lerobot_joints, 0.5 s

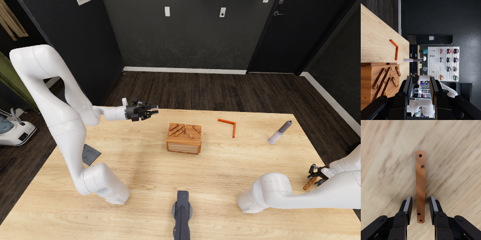R joints -96 45 -35 111 42 38 160, 187 -725 788, 0 1 -100, 81 59 0, 30. L joints -28 41 -1 130 -78 86 81, 435 181 1030, 27 -96 -8, 0 -8 100, 31. Camera -83 4 1581, 64 4 -77, 6 -100 0
{"right_j1.pos": -95.9, "right_j2.pos": 45.4, "right_j3.pos": -35.3, "right_j4.pos": 111.0, "right_j5.pos": 42.4, "right_j6.pos": 37.5, "right_j7.pos": 159.5, "right_grip.pos": 35, "left_j1.pos": -27.9, "left_j2.pos": 40.6, "left_j3.pos": -1.3, "left_j4.pos": 129.7, "left_j5.pos": -77.9, "left_j6.pos": 86.4, "left_j7.pos": 81.5, "left_grip.pos": 36}

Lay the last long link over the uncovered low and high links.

{"right_j1.pos": -95.9, "right_j2.pos": 45.4, "right_j3.pos": -35.3, "right_j4.pos": 111.1, "right_j5.pos": 42.4, "right_j6.pos": 37.5, "right_j7.pos": 159.5, "right_grip.pos": 0, "left_j1.pos": -27.9, "left_j2.pos": 40.6, "left_j3.pos": -1.2, "left_j4.pos": 129.7, "left_j5.pos": -77.9, "left_j6.pos": 86.4, "left_j7.pos": 81.5, "left_grip.pos": 36}
